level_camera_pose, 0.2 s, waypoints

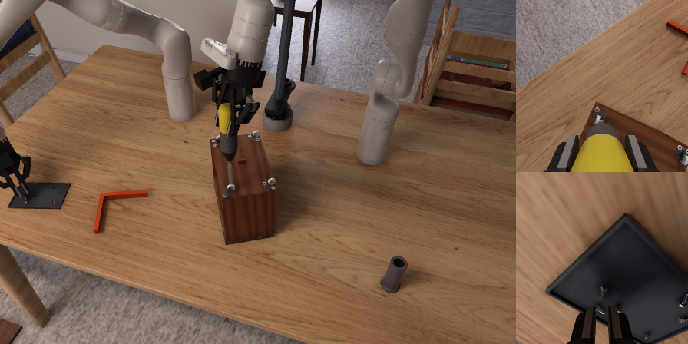R -665 919 838, 25 93 -27, 74 0 68, 10. L -60 576 713, -25 95 -18, -59 -1 81, 37. Camera 967, 0 71 70, 100 -1 0
R334730460525593473574500568010 L485644428475595482441499581037

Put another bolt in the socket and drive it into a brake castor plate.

R334732459532588465574500568010 L485645428475595482441499580025
